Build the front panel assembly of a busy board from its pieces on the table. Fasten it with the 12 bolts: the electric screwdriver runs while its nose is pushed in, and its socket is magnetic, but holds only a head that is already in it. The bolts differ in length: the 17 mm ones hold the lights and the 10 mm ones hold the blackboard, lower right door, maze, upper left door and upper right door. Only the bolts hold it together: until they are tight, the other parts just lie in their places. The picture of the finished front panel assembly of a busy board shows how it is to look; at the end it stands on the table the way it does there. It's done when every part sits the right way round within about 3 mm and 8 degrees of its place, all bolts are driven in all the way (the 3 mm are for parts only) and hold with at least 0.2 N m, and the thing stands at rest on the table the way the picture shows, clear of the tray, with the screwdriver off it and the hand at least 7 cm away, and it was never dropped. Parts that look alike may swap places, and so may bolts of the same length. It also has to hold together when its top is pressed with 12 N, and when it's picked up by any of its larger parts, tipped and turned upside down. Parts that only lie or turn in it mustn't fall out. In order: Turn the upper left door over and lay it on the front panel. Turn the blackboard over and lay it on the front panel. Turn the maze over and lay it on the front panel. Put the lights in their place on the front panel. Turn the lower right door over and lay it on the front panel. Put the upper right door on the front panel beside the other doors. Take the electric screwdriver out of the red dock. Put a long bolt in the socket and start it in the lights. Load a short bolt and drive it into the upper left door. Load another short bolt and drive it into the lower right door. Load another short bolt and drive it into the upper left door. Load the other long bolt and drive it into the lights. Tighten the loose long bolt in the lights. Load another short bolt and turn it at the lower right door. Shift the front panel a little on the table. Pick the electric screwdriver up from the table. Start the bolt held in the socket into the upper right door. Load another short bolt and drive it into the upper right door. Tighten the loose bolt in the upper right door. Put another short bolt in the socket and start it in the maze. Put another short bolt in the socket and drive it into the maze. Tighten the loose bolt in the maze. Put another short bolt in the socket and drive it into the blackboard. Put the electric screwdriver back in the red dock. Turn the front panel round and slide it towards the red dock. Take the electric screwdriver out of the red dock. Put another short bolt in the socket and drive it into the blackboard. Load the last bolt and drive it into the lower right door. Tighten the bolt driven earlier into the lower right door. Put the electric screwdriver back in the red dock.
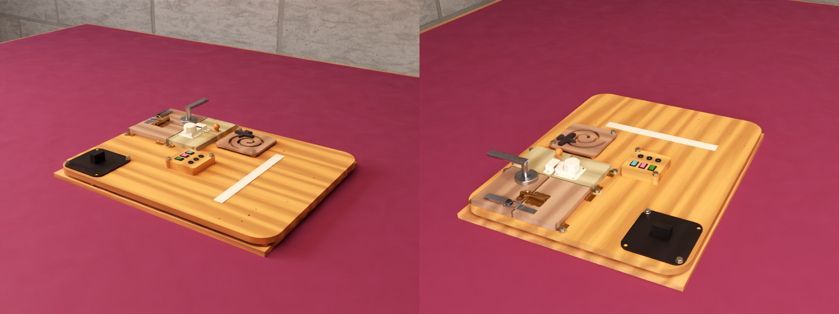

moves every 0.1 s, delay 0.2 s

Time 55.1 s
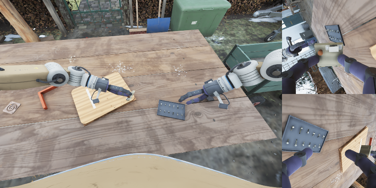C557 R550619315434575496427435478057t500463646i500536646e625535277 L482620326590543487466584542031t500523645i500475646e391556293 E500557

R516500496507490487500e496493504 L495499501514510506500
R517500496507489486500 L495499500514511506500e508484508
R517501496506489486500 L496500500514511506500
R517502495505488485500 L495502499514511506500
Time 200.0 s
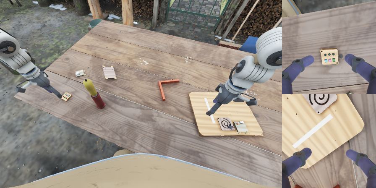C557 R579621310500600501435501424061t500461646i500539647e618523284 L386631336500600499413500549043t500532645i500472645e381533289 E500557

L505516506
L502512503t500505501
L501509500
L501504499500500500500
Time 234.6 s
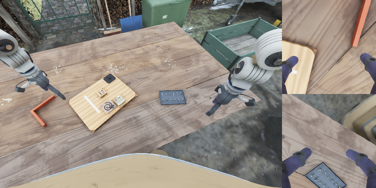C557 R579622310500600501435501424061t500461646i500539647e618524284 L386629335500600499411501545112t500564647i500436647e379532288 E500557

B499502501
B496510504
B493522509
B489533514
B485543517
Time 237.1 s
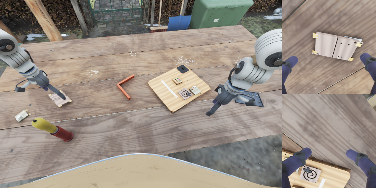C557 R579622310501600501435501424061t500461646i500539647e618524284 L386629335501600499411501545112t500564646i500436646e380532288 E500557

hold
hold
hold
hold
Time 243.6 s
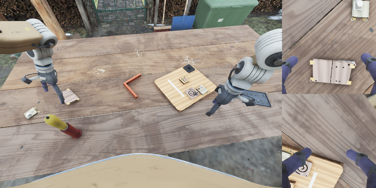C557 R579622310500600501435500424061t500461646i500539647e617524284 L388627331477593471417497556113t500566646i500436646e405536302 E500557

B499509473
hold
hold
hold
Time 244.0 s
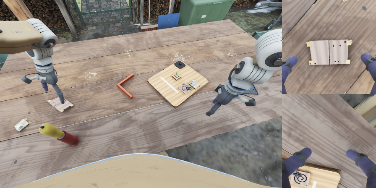C557 R579622310500600501435501424061t500461646i500539647e618524283 L388627331477593471417497556113t500566646i500436646e406537303 E500557

hold
hold
hold
hold
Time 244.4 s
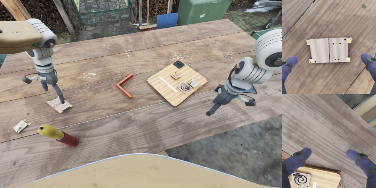C557 R579622310500600501435501424061t500461646i500539647e617524284 L388627331477593471417497556113t500566646i500436646e405536303 E500557

hold
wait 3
L500500498
L500505497
L500511496
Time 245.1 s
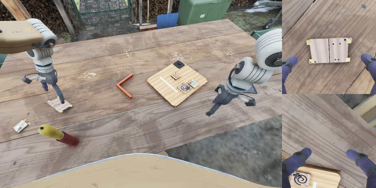C557 R579622310500600501435501424061t500461646i500539647e617524284 L388627331477593471417497556113t500566646i500436646e405536303 E500557

L500517496
L498520496
L497521495
L497517494
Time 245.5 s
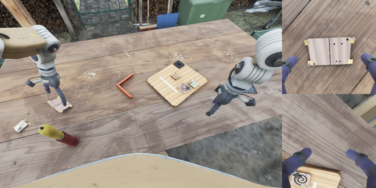C557 R579622310500600501435501424061t500461646i500539647e617524284 L388633330477593471417497556113t500566646i500436646e406540303 E500557

L498511495
L499505496
hold
hold
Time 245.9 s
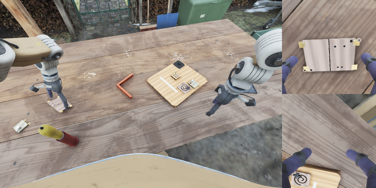C557 R579622310500600501435501424061t500461646i500539647e617524284 L387640329477593471417497555113t500566646i500436646e407546302 E500557

hold
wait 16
L499501497
L499503497
L498505497
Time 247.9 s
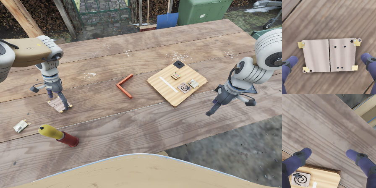C557 R579622310500600501435501424061t500461646i500539647e617524284 L387641329477593471417497556113t500566646i500436646e407546302 E500557

L498506496
L498507495
L498505495
L499502497
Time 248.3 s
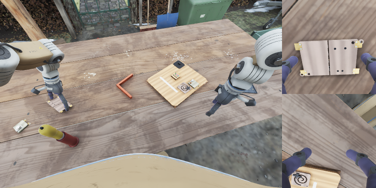C557 R579622310500600501435501424061t500461646i500539647e617524284 L386644329477593471417497556113t500566646i500436646e408549302 E500557

L500500497
hold
hold
hold
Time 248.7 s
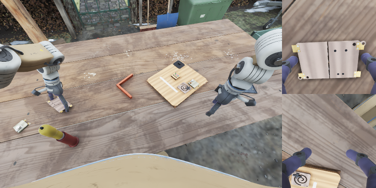C557 R579622310500600501435501424061t500461646i500539647e617524284 L386645328477593471417497556113t500566646i500436646e408550302 E500557

Lt500497500i500504501
Lt500493501i500510502
Lt500490501i500515502
Lt500492501i500513501
L500499498t500494501i500510501
Lt500503499i500494499
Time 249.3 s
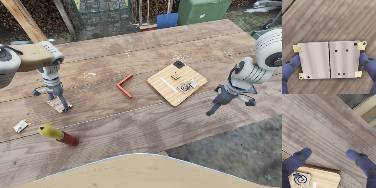C557 R579622310500600501435501424061t500461646i500539647e617524284 L386645328477593471417497556099t500559647i500444648e407550302 E500557

Lt500501500i500501500
Lt500497500i500508500
Lt500492501i500514500
Li500513500
Lt500490500i500513500
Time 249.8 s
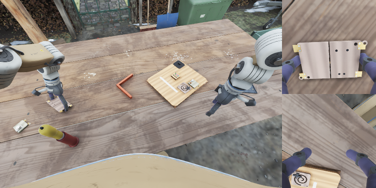C557 R579622310500600501435501424061t500461646i500539647e617524284 L386645328477593471417497556098t500559647i500445647e408550302 E500557

hold
hold
Li500514500
Lt500492501
hold
hold
Lt500491501
hold
hold
hold
hold
Lt500488501i500516500
Li500517500
hold
Li500518500
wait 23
L500496497
L500494498
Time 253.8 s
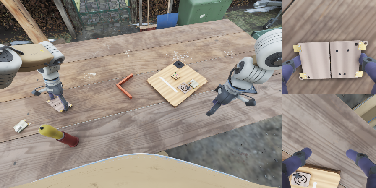C557 R579622310500600501435501424061t500461646i500539647e617524284 L386646328477593471417497556096t500558646i500446647e408550302 E500557

L500487498
L501479498
L505472497
L510468497
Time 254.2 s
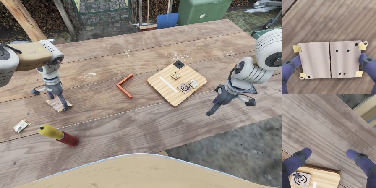C557 R579622310500600501435501424061t500461646i500539647e617524284 L386643328477593472417497556096t500558646i500446647e407548302 E500557

L521470497
L532477497499500500500
L541484497
L546489497e526490508
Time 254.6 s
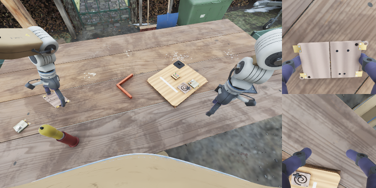C557 R579622310500600501435501424061t500461646i500539647e618524284 L390632328477593472417496556096t500558646i500446647e403538302 E500557

L548490498
L548491498e533492507
L549492498
L549491499e538493505
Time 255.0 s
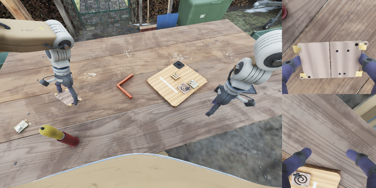C557 R579623310500600501435501424061t500461646i500539647e617524284 L409627328477593472417496556096t500558646i500446647e411534304 E500557

L547491499
L547491498
L548491498e544499498
L548492498
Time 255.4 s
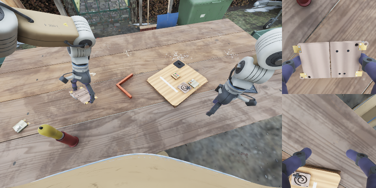C557 R579622310500600501435501424061t500461646i500539647e617524284 L430622328477593471417496556096t500558646i500446647e425529306 E500557

L544492498
L540493497e542504490
L531493498
L520495498e524502492
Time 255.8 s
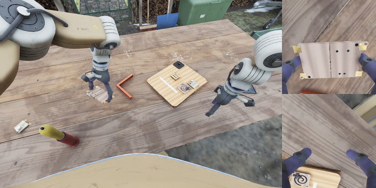C557 R579623310500600500435500424061t500461646i500539647e617525284 L449621328477593471417497556096t500558646i500446647e444531304 E500557

L510497498
hold
L499499497
hold
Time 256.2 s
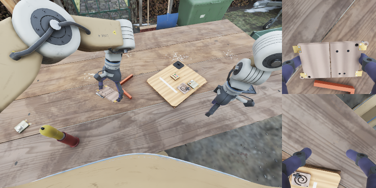C557 R578624310500600501435501424061t500461646i500539647e616525285 L461620328477593471417497556095t500558646i500446647e454532301 E500557

hold
hold
B500499501
B501491505
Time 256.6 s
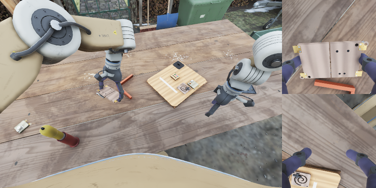C557 R579624310500600501435501424061t500461646i500539647e617525285 L462620328477593471417497556095t500558646i500446647e454532301 E500557

B504478513
B507464522
B509454528
B510446532
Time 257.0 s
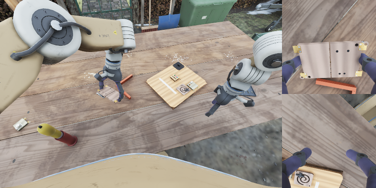C557 R579624310501600501435501424061t500461646i500539647e617525284 L462620328477593471417497556095t500558646i500446647e455532301 E500557

B511443534
B511443535
B510449531
B508457525
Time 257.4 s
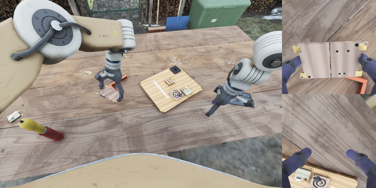C557 R579624310500600501435500424061t500461646i500539647e614525283 L462620328477593471417497556095t500558646i500446647e452532301 E500557

B505470517
B503484510
B501491506
B499484509
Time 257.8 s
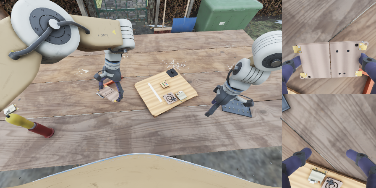C557 R578624310500600501435500424061t500461646i500539647e614525284 L461620328477593471417497556095t500558646i500446647e452531301 E500557

B499471517
B500460524
B500451529
B499446533
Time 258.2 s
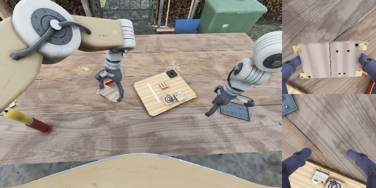C557 R579623310501600501435501424061t500461646i500539647e617525284 L462620328477593471417497556095t500558646i500446647e454531302 E500557

B499443535
B500446532
B500451529
B499461524
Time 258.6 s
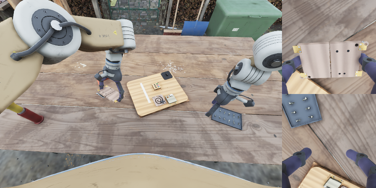C557 R579624310500600501435500424061t500461646i500539647e614525283 L462620328477593471417497556095t500558646i500446647e452532302 E500557

B499474516
B500487507
hold
hold
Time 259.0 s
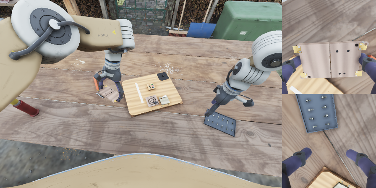C557 R578624310500600501435500424061t500461646i500539647e614525285 L461620328477593471417497556095t500558646i500446647e452531301 E500557

hold
L501498497
hold
hold
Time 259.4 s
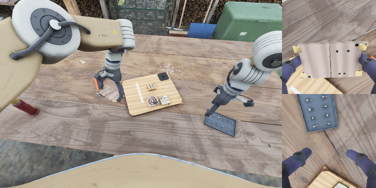C557 R579624310500600501435501424061t500461646i500539647e617525285 L462620328477593471417497556095t500558646i500446647e454531301 E500557

hold
hold
hold
hold
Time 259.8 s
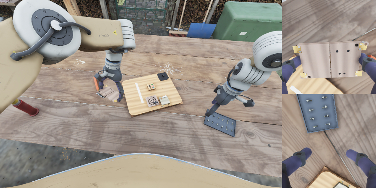C557 R579624310500600501435501424061t500461646i500539647e617525285 L462620328477593471417497556095t500558646i500446647e454532301 E500557

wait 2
L496499497
L494499497
L494498497
hold
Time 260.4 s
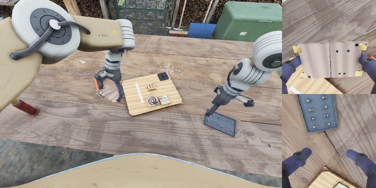C557 R579624310500600501435501424061t500461646i500539647e617525285 L461620328477593471417497556095t500558646i500446647e454531301 E500557

hold
L499499498
hold
hold
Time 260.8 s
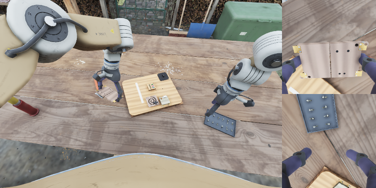C557 R579624310500600501435501424061t500461646i500539647e617525285 L460620328477593471417497556095t500558646i500446647e452531301 E500557

hold
B500496501
B500487502
B500480503
B500482503
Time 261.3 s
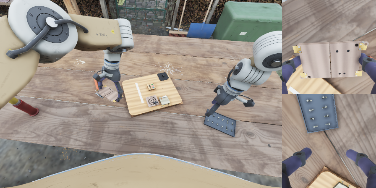C557 R579624310500600501435501424061t500461646i500539647e617525285 L461620328477593471417497556095t500558646i500446647e453531301 E500557

hold
hold
hold
hold
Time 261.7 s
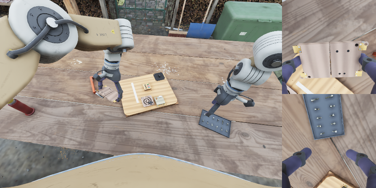C557 R578624310500600501435500424061t500461646i500539647e615525285 L460620328476593471417496556095t500558646i500446647e451531301 E500557

hold
hold
hold
hold
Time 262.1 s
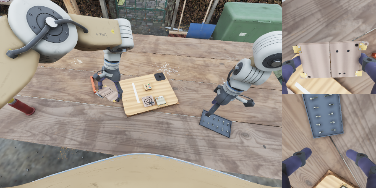C557 R579624310500600501435501424061t500461646i500539647e617525284 L461620328477593471417497556095t500558646i500446647e453531301 E500557

hold
hold
hold
hold
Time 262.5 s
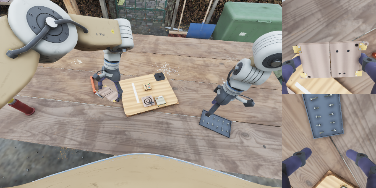C557 R579624310500600501435501424061t500461646i500539647e617525285 L460620328477593471417497556095t500558646i500446647e453531301 E500557

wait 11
Rt500501500i500499500
R497498500500502502500 L499498498500502498500
R494497502499506505500 L501498498500506494500
R489496505498512509500t500503499i500495499 L503498499499513488500
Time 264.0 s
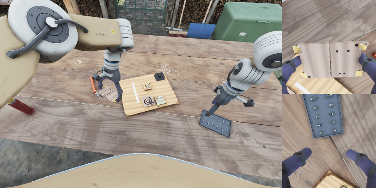C557 R578624310500600501435500424061t500461646i500538647e617525285 L460620328477593471417497556095t500558646i500446647e453531301 E500557

R484494508496518514500t500507499i500489498 L505498501499519481500
R479493510494522518500t500514498i500480496 L507498501500524476500
R476492511493524521500t500520496i500474493 L509498501501527473500
R475492512490526522500t500498501i500505502 L510497502503530471500
